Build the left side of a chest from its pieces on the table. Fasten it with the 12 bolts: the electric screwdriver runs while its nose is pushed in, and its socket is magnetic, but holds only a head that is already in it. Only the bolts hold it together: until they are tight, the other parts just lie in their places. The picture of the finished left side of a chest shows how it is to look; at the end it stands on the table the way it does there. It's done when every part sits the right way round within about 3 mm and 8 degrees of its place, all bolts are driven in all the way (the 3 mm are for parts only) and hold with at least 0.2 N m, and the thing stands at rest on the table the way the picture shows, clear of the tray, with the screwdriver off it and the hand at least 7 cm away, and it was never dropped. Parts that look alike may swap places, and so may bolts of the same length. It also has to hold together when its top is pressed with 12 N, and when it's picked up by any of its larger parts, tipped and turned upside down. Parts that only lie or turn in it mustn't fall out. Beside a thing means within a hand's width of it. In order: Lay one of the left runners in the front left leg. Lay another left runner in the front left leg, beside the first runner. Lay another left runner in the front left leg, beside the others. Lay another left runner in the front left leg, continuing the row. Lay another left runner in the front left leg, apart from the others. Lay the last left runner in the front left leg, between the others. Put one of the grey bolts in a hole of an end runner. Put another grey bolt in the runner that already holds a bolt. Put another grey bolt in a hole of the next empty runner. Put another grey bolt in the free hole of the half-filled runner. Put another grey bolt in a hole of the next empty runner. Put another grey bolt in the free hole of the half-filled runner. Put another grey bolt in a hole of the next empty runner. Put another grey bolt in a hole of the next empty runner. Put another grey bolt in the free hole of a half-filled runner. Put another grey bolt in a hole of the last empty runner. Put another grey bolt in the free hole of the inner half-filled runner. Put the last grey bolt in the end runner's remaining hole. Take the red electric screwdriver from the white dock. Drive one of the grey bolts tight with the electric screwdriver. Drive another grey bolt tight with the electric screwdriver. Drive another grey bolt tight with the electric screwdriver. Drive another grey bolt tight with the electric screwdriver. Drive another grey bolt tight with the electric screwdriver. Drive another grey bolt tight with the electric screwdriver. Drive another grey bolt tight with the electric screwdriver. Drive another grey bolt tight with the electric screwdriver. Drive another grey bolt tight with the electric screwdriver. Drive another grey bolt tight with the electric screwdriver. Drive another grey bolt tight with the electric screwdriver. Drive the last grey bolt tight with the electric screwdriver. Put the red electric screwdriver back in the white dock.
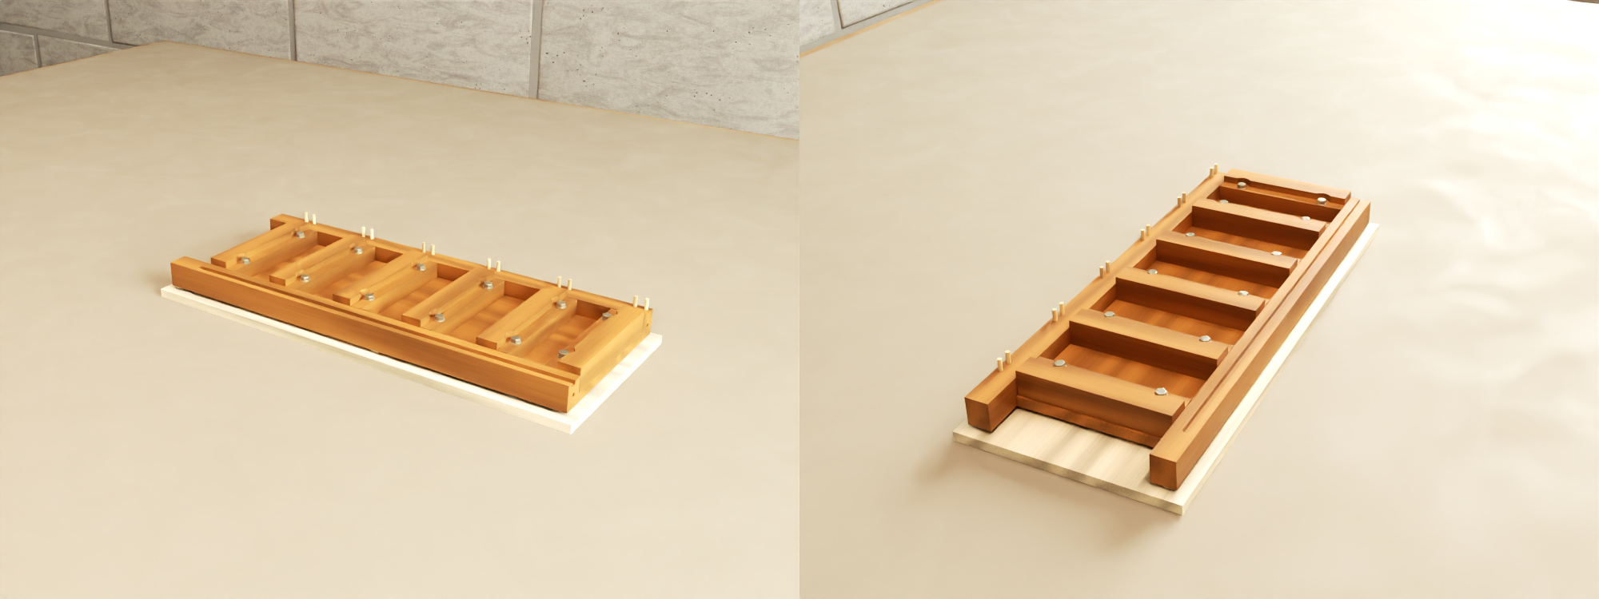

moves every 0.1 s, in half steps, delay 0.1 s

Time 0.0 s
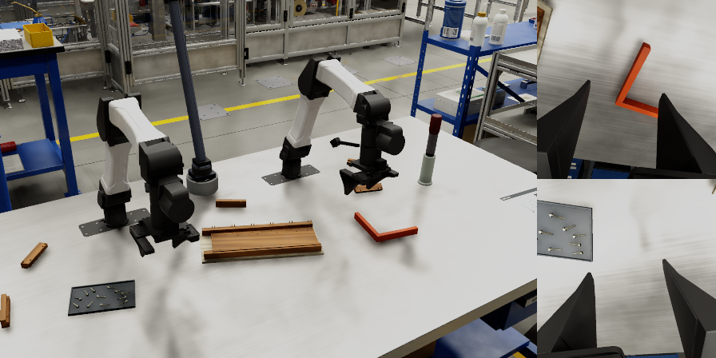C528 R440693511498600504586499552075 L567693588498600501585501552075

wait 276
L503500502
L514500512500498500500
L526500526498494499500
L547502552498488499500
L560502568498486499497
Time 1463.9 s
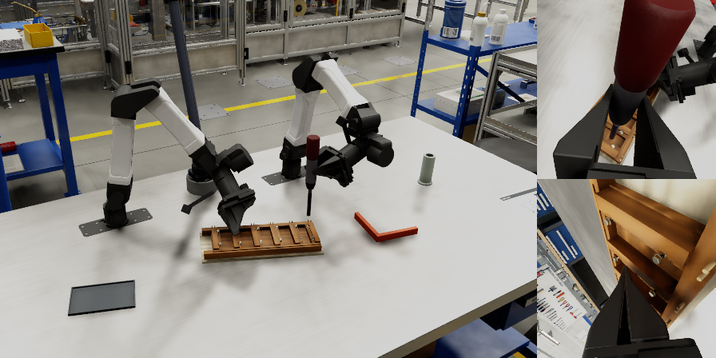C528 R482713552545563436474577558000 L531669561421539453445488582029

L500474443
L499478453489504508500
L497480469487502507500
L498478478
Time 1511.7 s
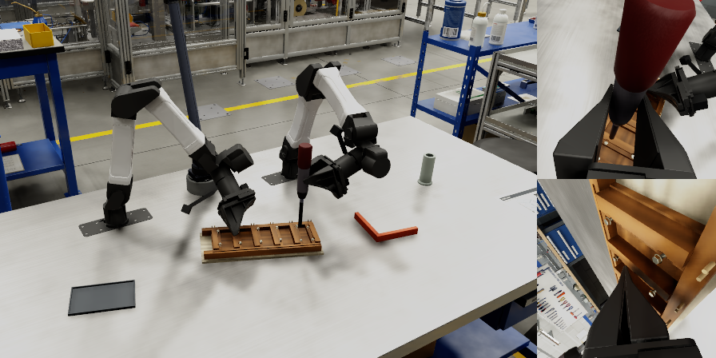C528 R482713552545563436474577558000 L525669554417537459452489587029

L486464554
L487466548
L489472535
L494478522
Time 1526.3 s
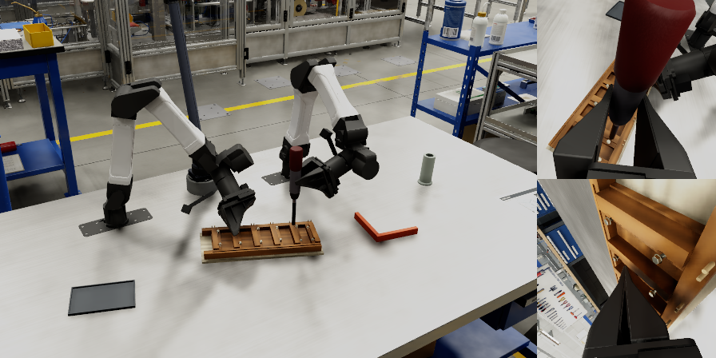C528 R482713552545562436474578558000 L522675564417539460452488587029

L502432497
L503436499
L504450497488498509500
L505466496
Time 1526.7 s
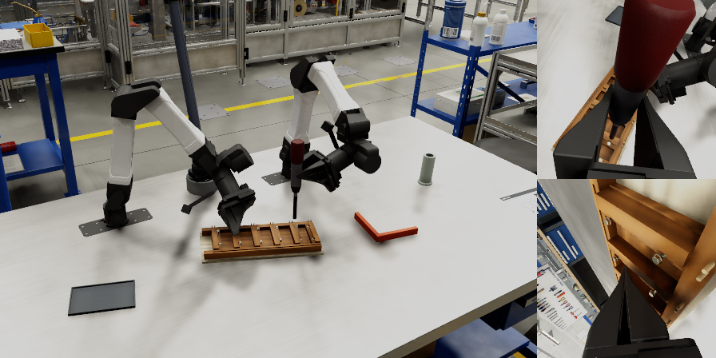C528 R482713552545562436474578558000 L522671564417539460452488587029

L502474497
L501476498
L499474497490500510500
hold
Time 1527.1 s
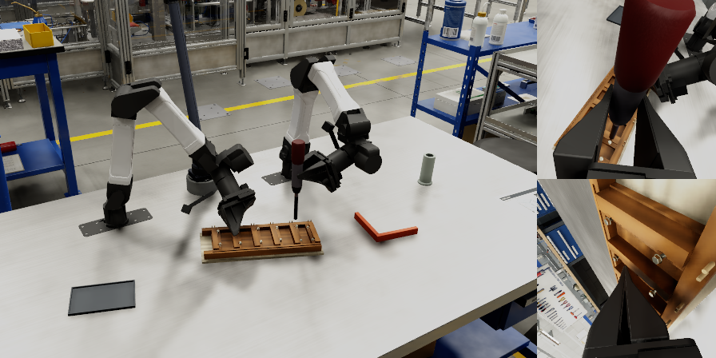C528 R482713552545562436474578558000 L522672564417539460452489587029

hold
hold
hold
hold
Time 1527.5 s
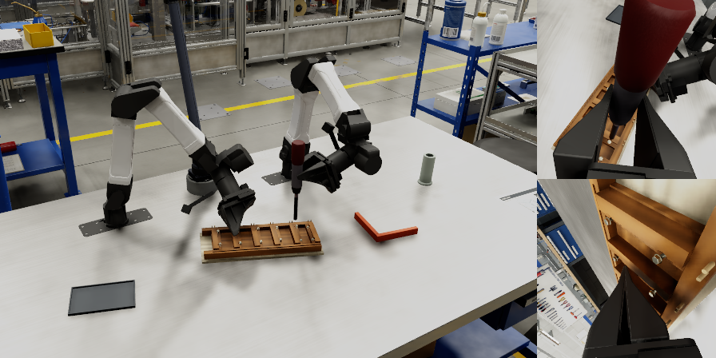C528 R482713552545562436474578558000 L522672564417539460452488587029

hold
hold
hold
hold
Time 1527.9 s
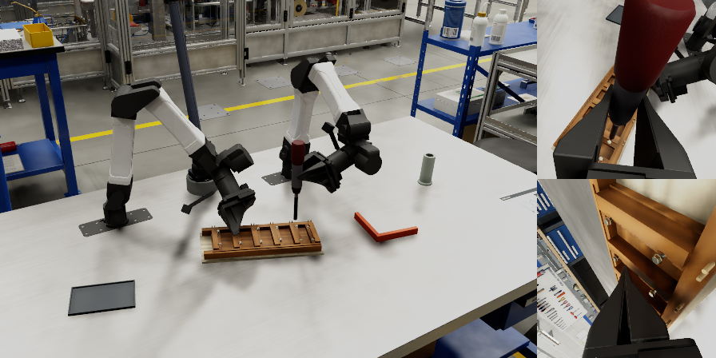C528 R482713552545562436474578558000 L522672564417539460452488587029

hold
hold
hold
hold
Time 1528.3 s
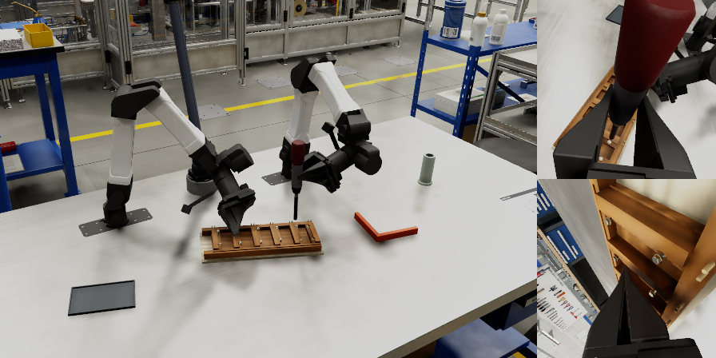C528 R482713552545562436474578558000 L522672564417539460452488587029

hold
hold
hold
hold
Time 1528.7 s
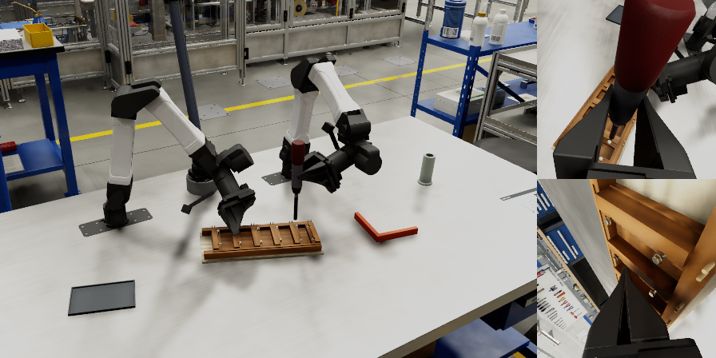C528 R482713552545562436474578558000 L522672564417539460452488587029

hold
hold
hold
hold
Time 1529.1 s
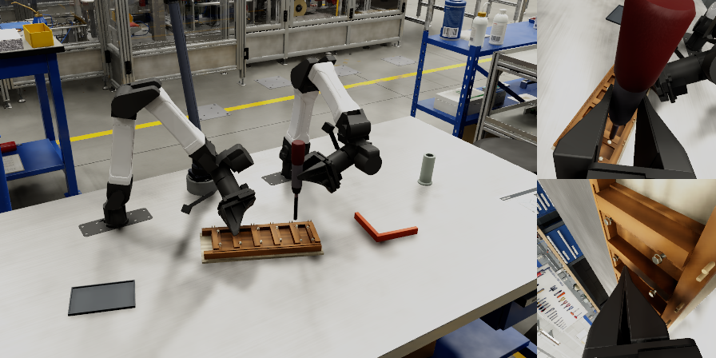C528 R482713552545562436474578558000 L522672564417539460452488587029

hold
hold
hold
hold
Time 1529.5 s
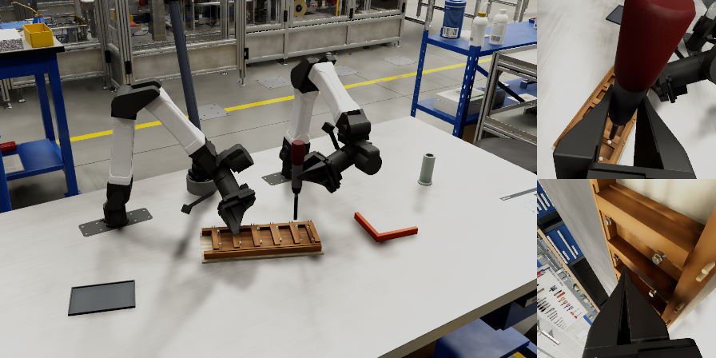C528 R482713552545562436474578558000 L522672564417539460452488587029

hold
hold
hold
hold
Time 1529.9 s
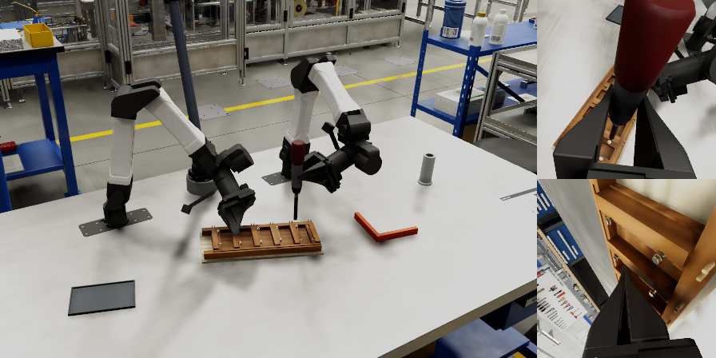C528 R482713552545562436474578558000 L522672564417539460452488587029

hold
hold
hold
hold
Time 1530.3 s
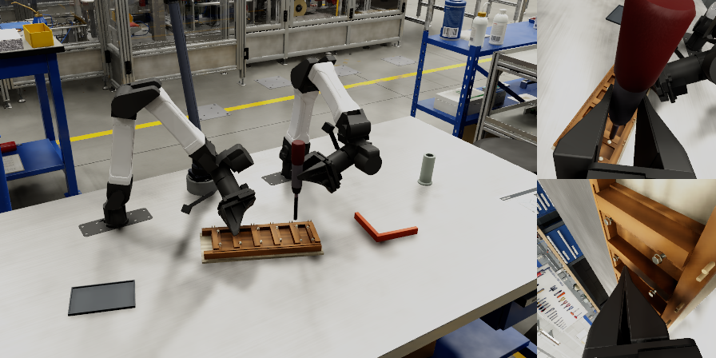C528 R482713552545562436474578558000 L522672564417539460452488587029

hold
hold
hold
hold
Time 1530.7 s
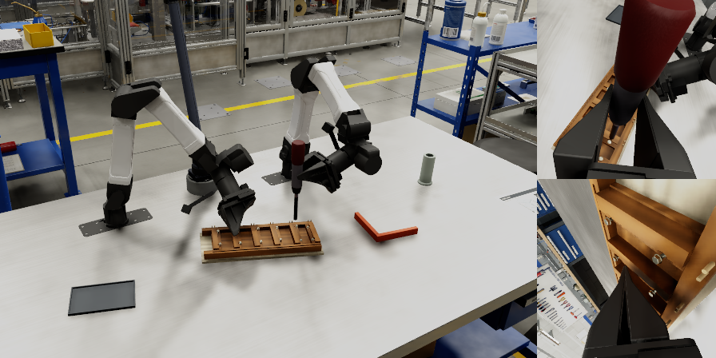C528 R482713552545562436474578558000 L522672564417539460452488587029

hold
hold
hold
hold
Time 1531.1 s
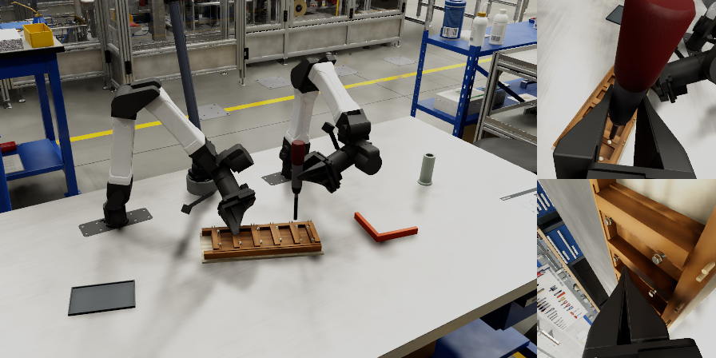C528 R482713552545562436474578558000 L522672564417539460452488587029

hold
hold
hold
hold
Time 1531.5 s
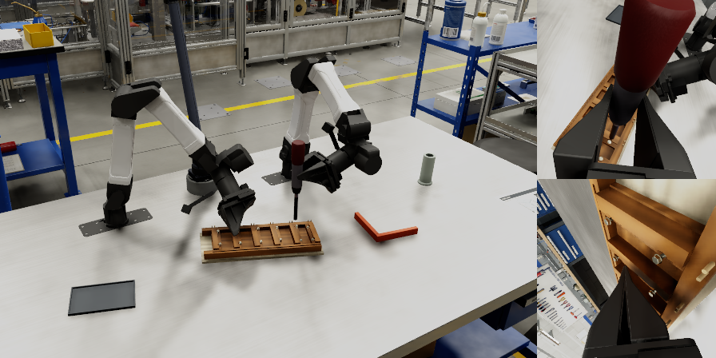C528 R482713552545562436474578558000 L522672564417539460452488587029

hold
hold
hold
hold
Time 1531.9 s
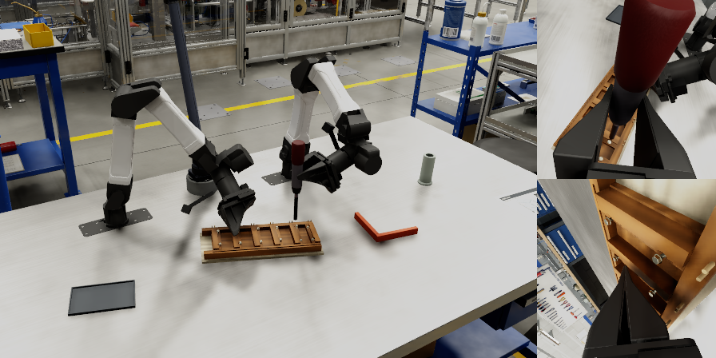C528 R482713552545562436474578558000 L522672564417539460452488587029

hold
hold
hold
L500470496
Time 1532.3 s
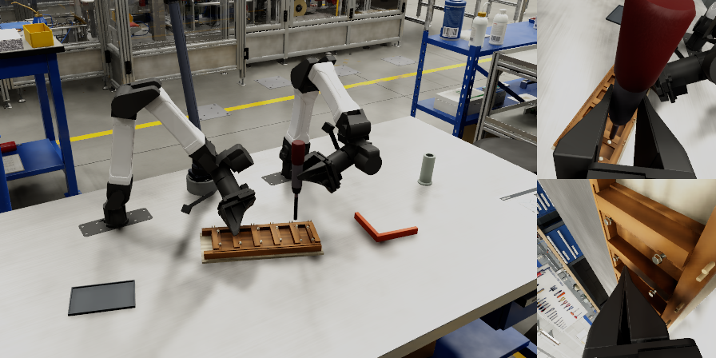C528 R482713552545562436474578558000 L522672564417539460452488587029

L500474496
L501480494
L503486495
L503488495
